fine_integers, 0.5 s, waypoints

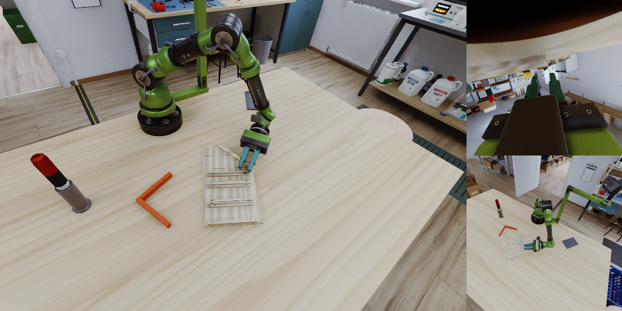R 400 121 49, 51 -80 -31, 85 53 0, 22. Camera 703 -203 584, -50 44 -74, 59 80 8
40028,12090,4908,9390,16999,-6800,2212

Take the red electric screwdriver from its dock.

40035,12094,5061,9389,16998,-6814,2213
